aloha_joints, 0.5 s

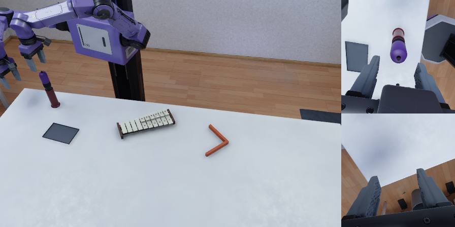R joints 111 51 78 97 66 115 -83, 521 -240 161, 0 0 -100, 100 0 0, 60. L joints 147 -10 50 71 10 -95 -5, 454 -89 266, 0 -3 -100, -100 -9 0, 60. Torso joints 620. Base. Camera 1191 920 1040, -64 -28 -72, -40 92 -1
[2.570, -0.171, 0.881, 1.242, 0.179, -1.655, -0.084, 0.64, 1.937, 0.891, 1.370, 1.686, 1.147, 1.999, -1.451, 0.64, 0.620, 0.000, 0.000, 0.000]

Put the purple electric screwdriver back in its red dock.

done
